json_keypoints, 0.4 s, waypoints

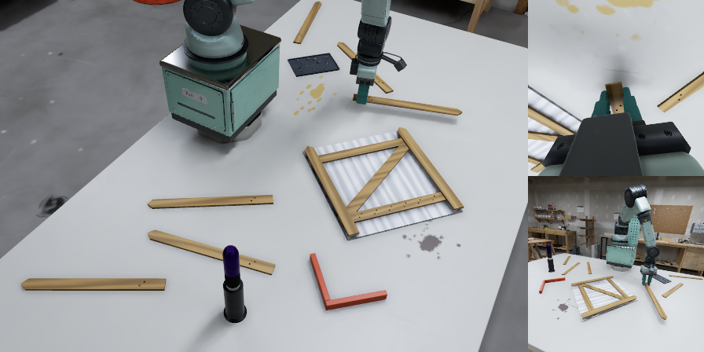R 302 257 45, 0 1 -100, -31 95 1, 26. Camera 681 -920 958, -36 59 -72, 85 52 0
{"arm": {"points": [302.6, 256.0, 164.5, 309.1, 235.2, 44.3, 294.9, 279.1, 44.8]}}

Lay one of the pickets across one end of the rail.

{"arm": {"points": [325.8, 237.5, 190.2, 326.0, 216.5, 70.0, 325.4, 260.1, 70.4]}}
